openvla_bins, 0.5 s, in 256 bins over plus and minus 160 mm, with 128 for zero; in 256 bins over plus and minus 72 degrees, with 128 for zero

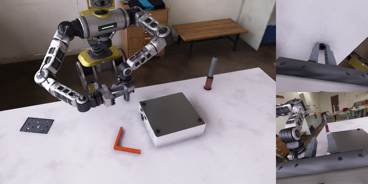R -71 -15 1152, 86 -33 38, 51 56 -65, 30. L -69 36 1400, 0 76 65, -55 -54 64, 17. Base. Camera 1710, 0 -76 -65

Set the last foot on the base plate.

128 128 128 128 128 128 70 133 117 118 128 128 128 20 128 128 128
